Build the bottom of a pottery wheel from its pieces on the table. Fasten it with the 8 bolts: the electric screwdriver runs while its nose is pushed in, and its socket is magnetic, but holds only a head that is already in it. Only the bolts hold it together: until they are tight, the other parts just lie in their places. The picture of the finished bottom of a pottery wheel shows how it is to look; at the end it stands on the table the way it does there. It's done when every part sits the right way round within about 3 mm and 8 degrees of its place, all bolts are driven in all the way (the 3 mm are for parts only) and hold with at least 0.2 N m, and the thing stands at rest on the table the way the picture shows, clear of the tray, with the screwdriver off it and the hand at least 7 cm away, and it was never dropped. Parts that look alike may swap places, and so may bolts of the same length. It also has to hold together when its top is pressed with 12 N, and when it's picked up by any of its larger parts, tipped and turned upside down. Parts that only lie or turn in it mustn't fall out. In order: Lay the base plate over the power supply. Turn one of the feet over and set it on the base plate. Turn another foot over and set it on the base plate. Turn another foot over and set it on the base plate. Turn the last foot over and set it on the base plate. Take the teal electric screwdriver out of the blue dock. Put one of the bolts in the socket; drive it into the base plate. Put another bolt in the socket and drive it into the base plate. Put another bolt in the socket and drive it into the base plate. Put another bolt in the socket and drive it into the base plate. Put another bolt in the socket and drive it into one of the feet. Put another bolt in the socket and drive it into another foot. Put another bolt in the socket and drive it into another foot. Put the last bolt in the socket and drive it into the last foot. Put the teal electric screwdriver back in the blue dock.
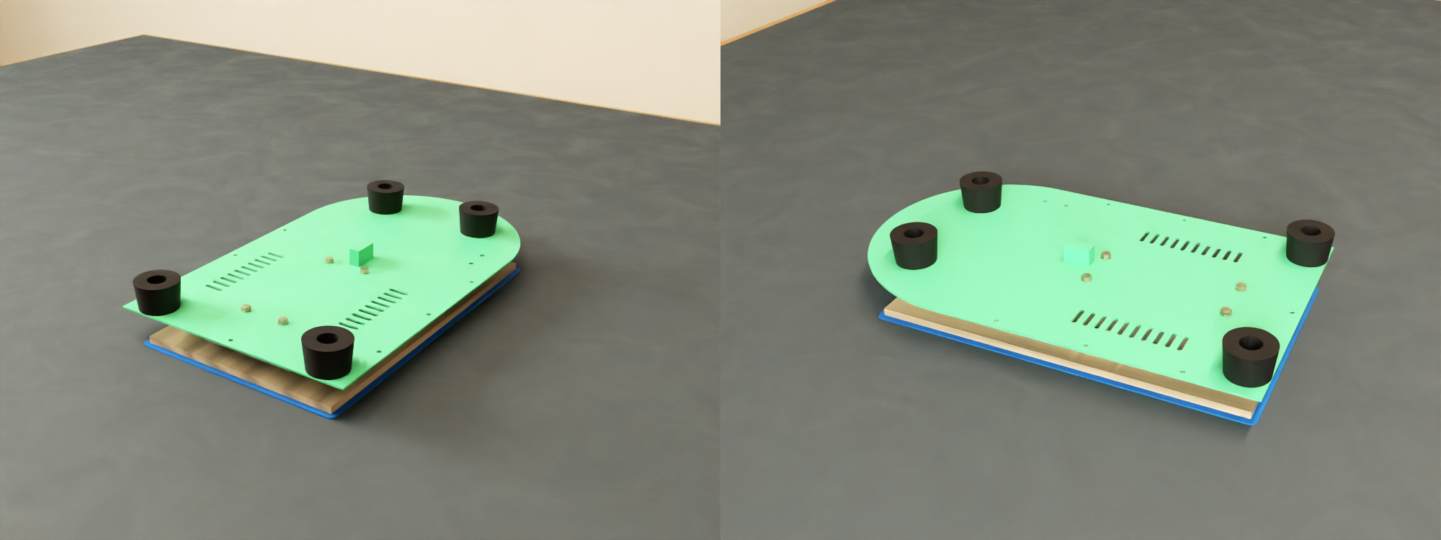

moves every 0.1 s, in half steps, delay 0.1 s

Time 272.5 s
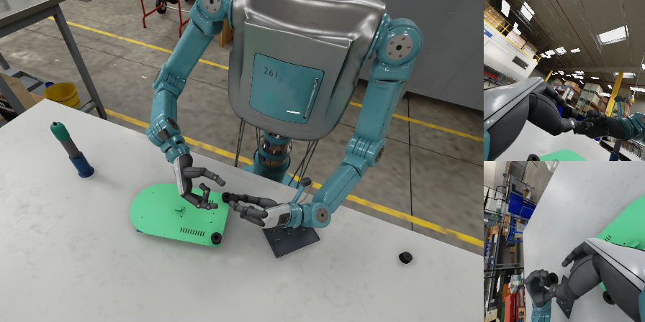C550 R493638338593500463474570434028t515517624i515577625m507544574e446631444 L506638333407501538533550580013t515473624i515435625m506455562e605641385

R518500495
R527500492502502499500
R531500490
R527502492
R521502494
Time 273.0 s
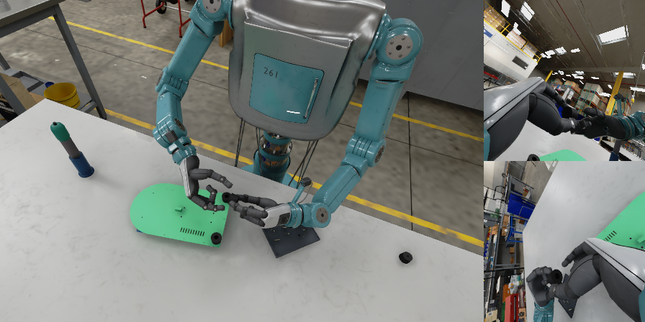C550 R499638336593500462473571434028t515517624i515577625m507544574e450633442 L506638333407501538533550580013t515473624i515435625m506455562e605641385

R515502494
R509500496
R504500499
hold
Rt500502500i500498500
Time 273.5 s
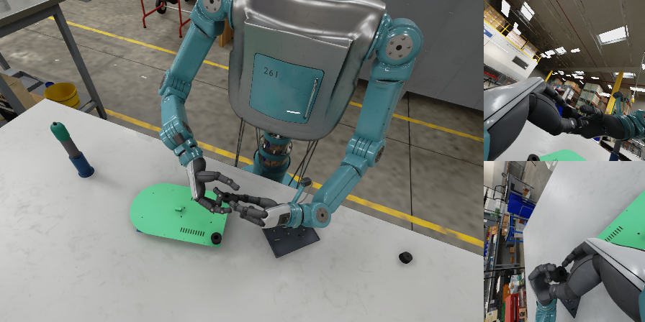C550 R502638335593500462473571434028t515517624i515576625m507544574e451633441 L506638333407501538533550580013t515473624i515435625m506455562e605641385

Rt500505500i500495500
Ri500495500
Rt500504500i500495500
Rt500504500i500495500
Rt500504500i500495500
Rt500504500i500495500
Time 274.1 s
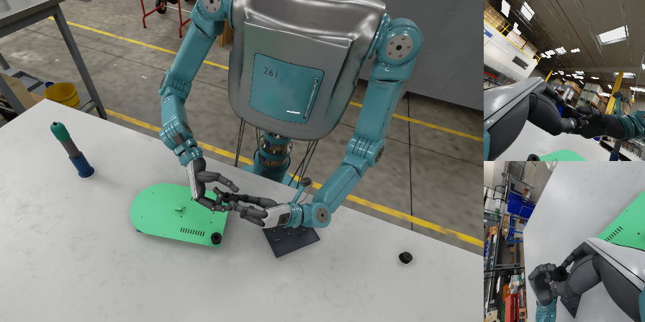C550 R502638335593500462473571434017t516524624i515568626m507544574e451633441 L506638333407501538533550580013t515473624i515435625m506455562e605641385

Rt500504500i500497500
Rt500504500i500500499
Rt499500500i500498500
Rt500503499i501493499
Rt500508498i501488498m500500497
Rt501511497i502486496
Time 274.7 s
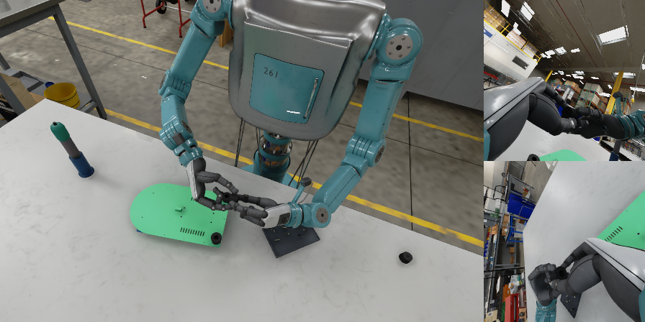C550 R502638335593500462473571435013t515527624i515566626m507544572e451633441 L506638333407501538533550580013t515473624i515435625m506455562e605641385

Rm500500497
Rt501512497m500500497
Rm500500497
Rm500500497
Rm500500497
Rm500500497
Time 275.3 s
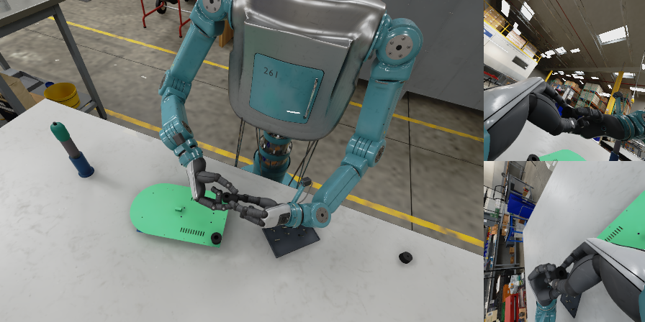C550 R502638335593500462473571435013t515527624i516566625m507544567e451633441 L506638333407501538533550580013t515473624i515435625m506455562e605641385

Rm500500497
Rm500500497
hold
Rm500501498
hold
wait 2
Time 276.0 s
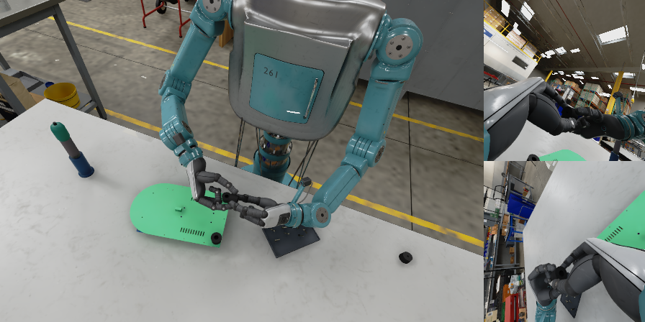C550 R502638335593500462473571435013t515527624i516566625m507545563e451633441 L506638333407501538533550580013t515473624i515435625m506455562e605641385

hold
hold
hold
hold
hold
hold
hold
Rt502511498
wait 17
Ri501487497
hold
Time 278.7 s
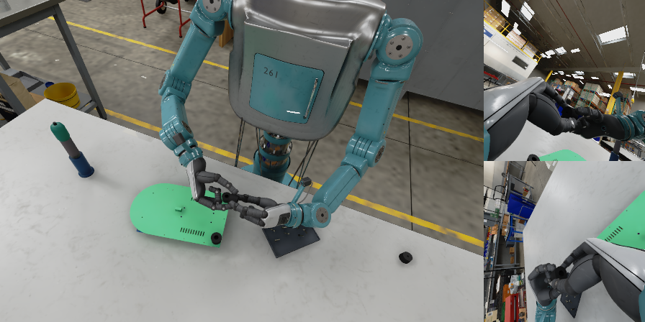C550 R502638335593500462473571435013t516527624i515566625m507545563e451633441 L506638333407501538533550580013t516473624i515435625m506455562e605641385

hold
Rt501511497 Lt500488497
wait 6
Ri502487496
hold
hold
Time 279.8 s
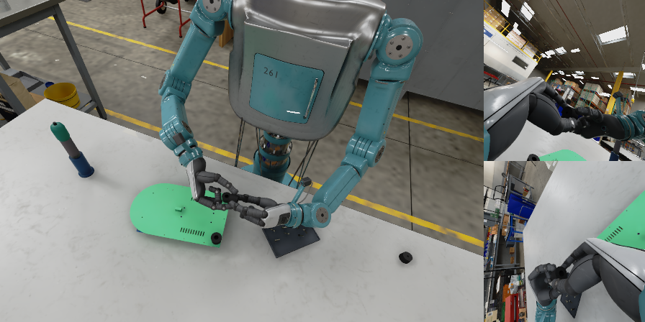C550 R502638335593500462473571434013t516527624i515566625m507545562e451633441 L506638333407501538533550580013t516473624i515435625m506455562e605641385

Lt499488497
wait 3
Rt500511497
Lt500493498i501507498
Lt500499500i500501500
Lt500501500i500499500
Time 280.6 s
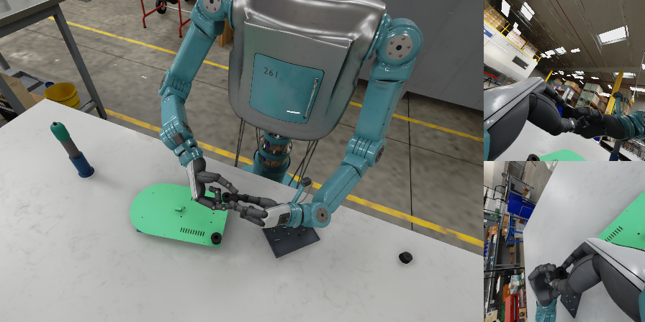C550 R502638335593500462473571434013t515527624i515566625m507545562e451633441 L506638333407501538533550580014t515474624i515435625m506455562e605641385

Lt500501500i500498500
Lt500502500i500498500
Lt500502500i500497500
Rt501512497 Lt500507500i500492500m500501503
Lt500507500i500491500m500502507
Lm500502507
Lm500501507
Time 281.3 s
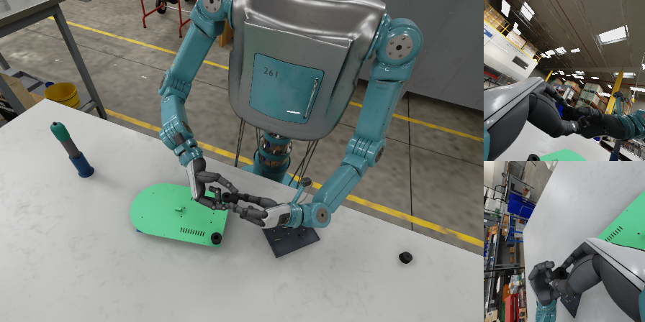C550 R502638335593500462473571434013t515527624i515565625m507545562e451633441 L506638333407501538533550580026t515482624i515424625m506457569e605641385

Lm500500505
Lt500501500
Lm500499502
hold
hold
R496500501 L504500500
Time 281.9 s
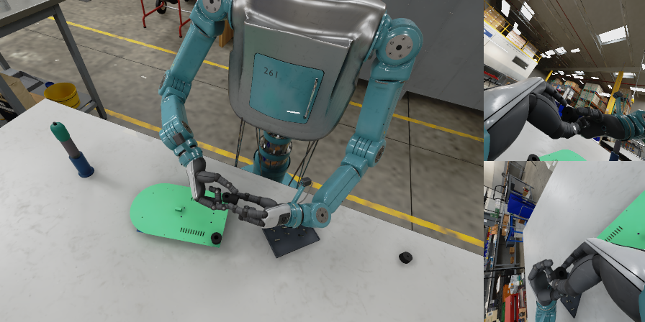C550 R502638335593500462473571435013t515527624i515565625m507545562e451633441 L506638333407501538533550580028t515483624i515423625m506456574e605641385

R489500504 L511500500
R480502510502500506500 L525502497497502497500
R472504515505500513500 L539504496493506492500
R464508518510498526500 L559508499483510485500
R458514520512496538500 L575512506477514479500
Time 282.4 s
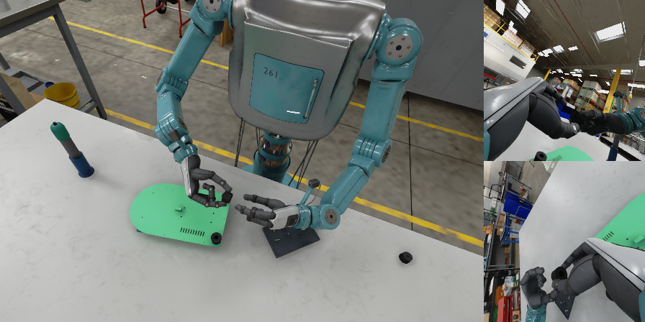C550 R496639338592511463467570437013t515527624i515565625m507545562e447631442 L515639333409509541539553576028t515483624i515423625m506456574e613639383

R455520522517496549500 L586518512470518473500
R448524522520498557500 L590520517466520468500e591458474
R441524525521498560500 L591520514466520468500
R435522527523496560500 L592520510467520470500
R430524529523496560500 L591518504468520472500
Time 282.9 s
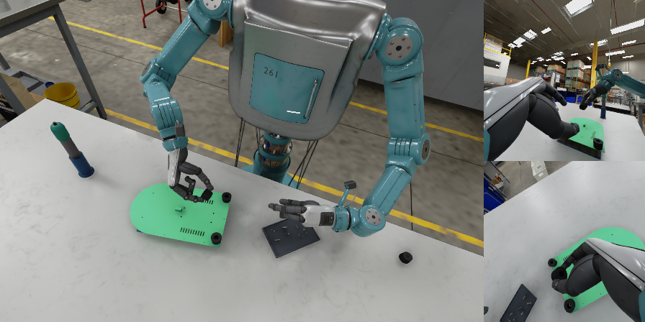C550 R481647345575560471436555447013t515527624i515565625m507545562e437622439 L539645336424545547565557551028t515483624i515423625m506456574e635629378

R423526529521496560500 L592518499470518473500e562448483
R420528531520496559500 L590516495470518473500
R419526529522498556500 L591516493472518472500
R416526528522498556500 L594518489473516474500
R420526526520496557500 L596518487474516476500
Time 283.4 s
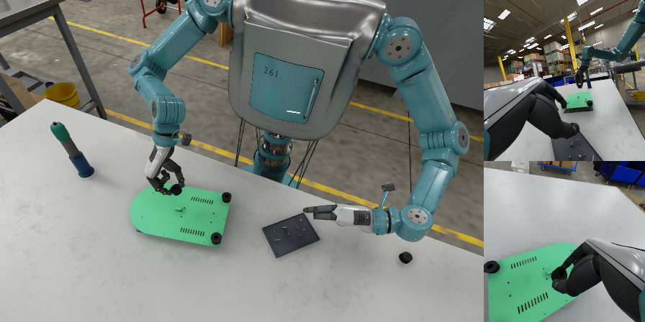C550 R455657354529595490414521453013t515527624i515565625m507545562e432616437 L567652334448576540585547522028t515483624i515423625m506456574e650616375

R427528528517496551500 L595516485476516477500
R438530524516498541500e491490499 L592514482476516477500e533452492
R458534518511500528500 L591512480476514477500
R475536512506500517500i502488497 L592512478476514477500
R490534506503500507500 L592514478476514477500
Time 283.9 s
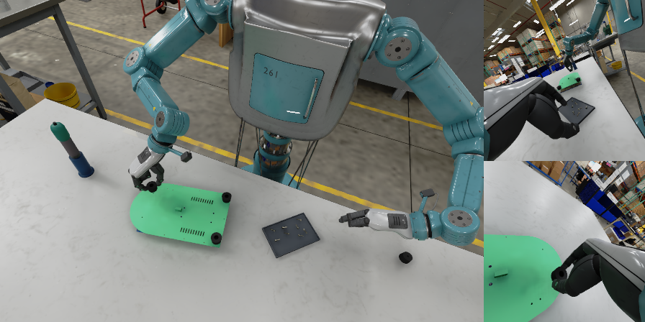C550 R442664359502600500412501453013t515527624i515565625m507545562e430614437 L590655329468590528594533503028t515483624i515423625m506456574e658604374

R498528501 L591516476479514478500
R502522499 L591516474479512478500
R503514501 L592518471479512478500
L592518471479514478500
L588518473479512480500
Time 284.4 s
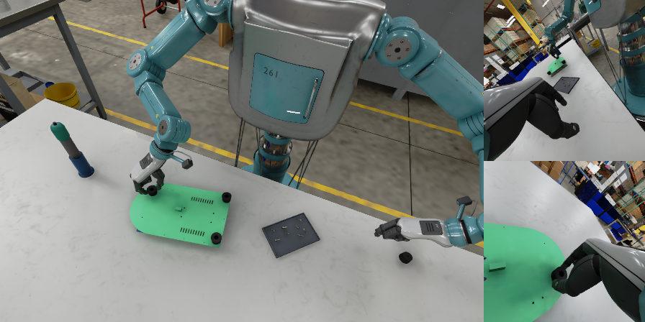C550 R442669360501600500412501453013t515527624i515565625m507545562e432616437 L616660321489599512598513487028t515483624i515423625m506456574e662597374

L579522476481510484500
L563528480486508486500
L541534484489506489500
L522534490493504494500
L509528495
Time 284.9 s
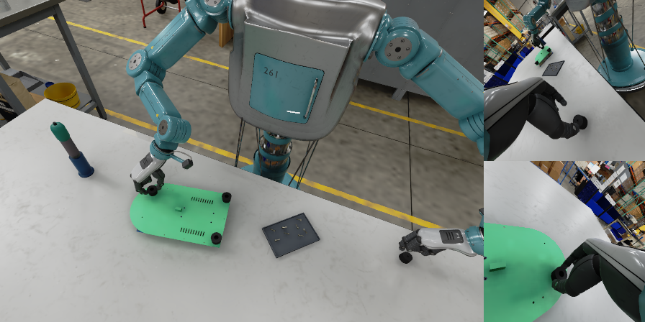C550 R442669360501600500412501453013t515527624i515565625m507545562e432616437 L631668316499600500598501479028t515483624i515423625m506456574e661598373

L502518499499500498500
hold
L498502501
hold
hold
hold
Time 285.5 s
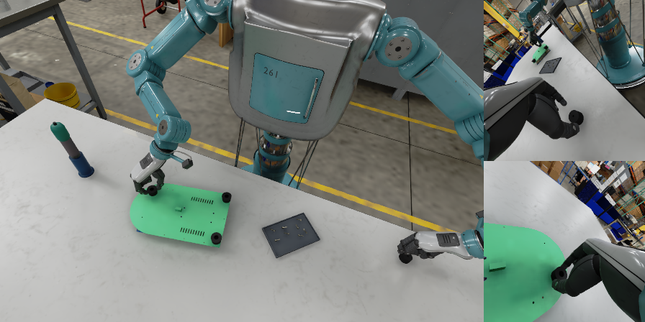C550 R442669360501600500412501453013t515527624i515565625m507545562e432616437 L631670316500600500598500479028t515483624i515423625m506456574e660599373

hold
hold
hold
hold
Rt502512497
hold
hold
Rt501512497
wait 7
R500502500
R500504500
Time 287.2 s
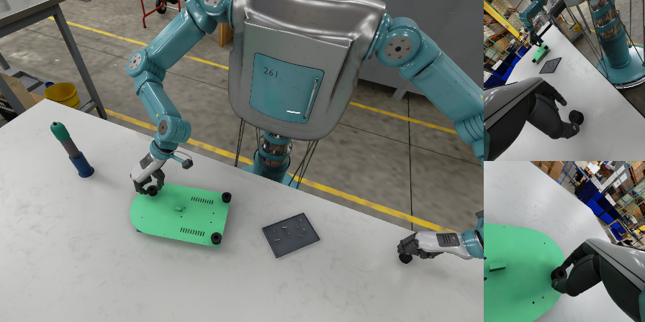C550 R442669360501600500412501453013t516527624i515565625m507545562e432616437 L631670316500600500598500479028t515483624i515423625m506456574e660599373

R500504500t500512497
R500504500
hold
Rt501511497i502489497
Rt501505499i501495499
Rt500499500i500501500
Rt500499500
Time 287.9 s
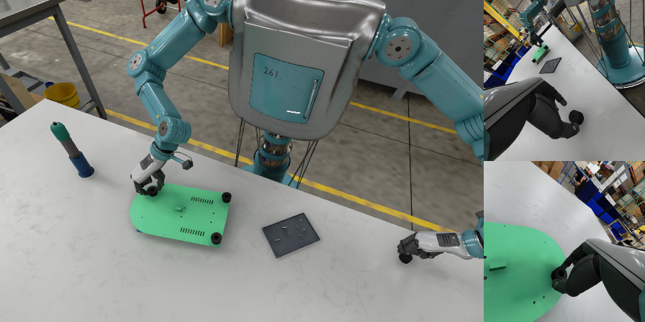C550 R442670360501600500412501453017t515525624i515568626m507545562e432616437 L631670316500600500598500479028t515483624i515423625m506456574e660599373

Rt500498500i500502500
Rt500498500i500502500
Rt500496500i500504500
Rt500493500i500507500m500499505
Rt500495500m500498507
Rm500499508
Rm499500506
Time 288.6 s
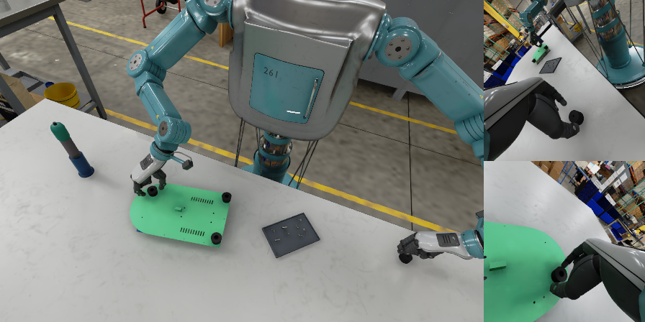C550 R442670360501600500412501453025t515519624i515575626m507543570e432616437 L631670316500600500598500479028t515483624i515423625m506456574e660599373

Rm499500505
hold
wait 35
R500498500 L500502500
R500488500 L502510499
R500476500 L502518499
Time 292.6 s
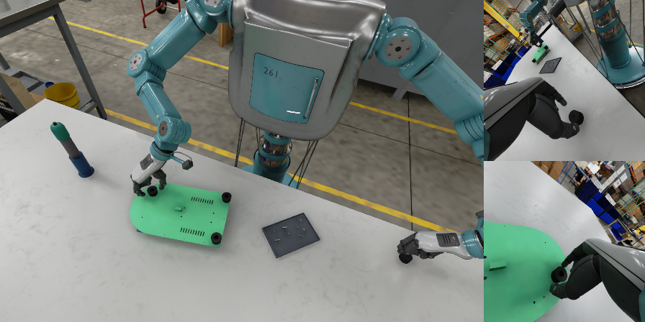C550 R442670360501600500412501453026t515518624i515575626m506543574e432616437 L631671316500600500598500479028t515483624i515423625m506456574e659600373

R500462500 L499524498
R500454500 L499526498
R500458500 L500522500
R501470502 L500512500
R501486502
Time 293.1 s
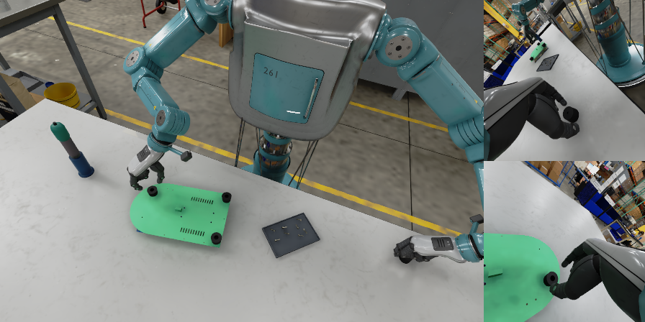C550 R442660360501600500412501453026t515518624i515575626m506543574e430613437 L631676316500600500598500479028t515483624i515423625m506456574e657603372

R498496501 L500502500
Lt500499500i500501500
L500500500t500495500i500505500
hold
Lt500496500i500505500
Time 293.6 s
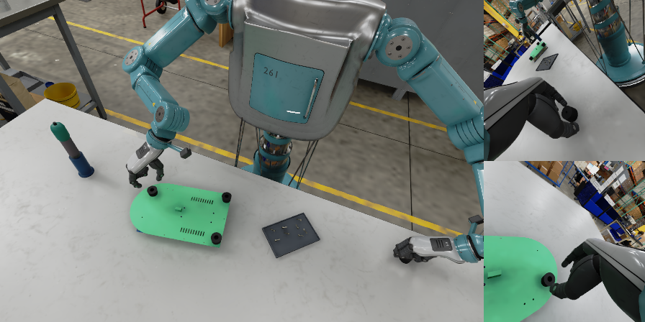C550 R442659360501600500412501453026t515518624i515575626m506543574e430613437 L631677316500600500598500479023t515480624i515427625m506456574e657604372

Lt500496500i500505500
Li500505500
Lt500496500i500505500
Lt500496500i500505500
Lt500496500i500505500
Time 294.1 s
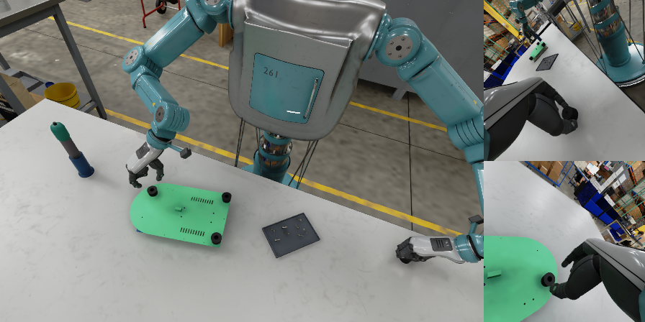C550 R442659360501600500412501453026t515518624i515575626m506543574e430613437 L631677316500600500598500479015t516475624i515433626m506456574e657604372

Lt500499500i500501500
Lt500497499i501505498
Lt500492498i501509497m500500497
Lt501488497i502512497
Lm500500497
Lm500500497
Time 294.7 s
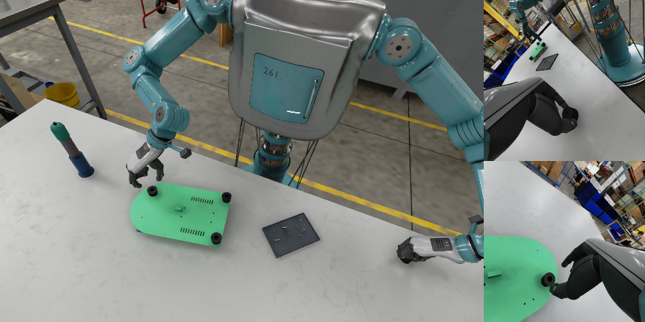C550 R442659360501600500412501453026t515518624i515575626m506543574e430613437 L631677316500600500598500479013t516474624i516436625m506456572e657604372

Lm500500497
Lm500500497
Lm500500497
Lm500500497
Lm500500497
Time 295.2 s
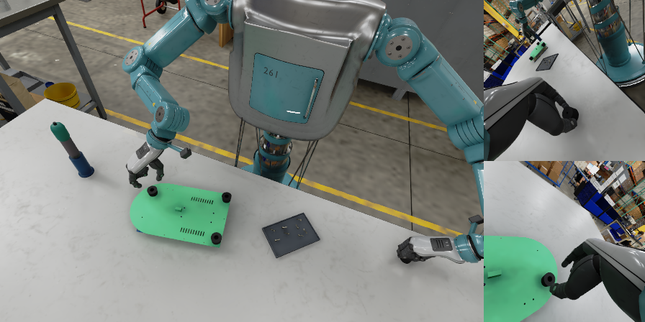C550 R442659360501600500412501453026t515518624i515575626m506543574e430613437 L631677316500600500598500479013t516474624i516436625m507456567e657604372

Lm500500497
hold
Lm500499498
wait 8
Lt502488497
R502500499t500498500i500501500
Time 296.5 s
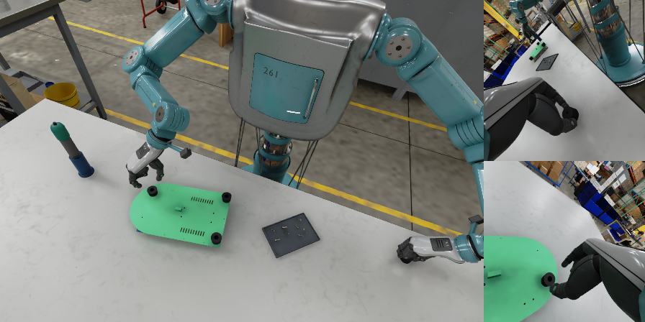C550 R442659360501600500412501453026t515518624i515575626m506543574e430613437 L631677316500600500598500479013t516474624i516436625m507455563e657604372

R508498493495498498500e497494497 L500494500
R515496483492494495500i500501500 L500484500e508484499
R529492470483488489500 L501470502i501511497
R545488455477484485500 L501458502
R556486444471480481500 L493452505503498501500
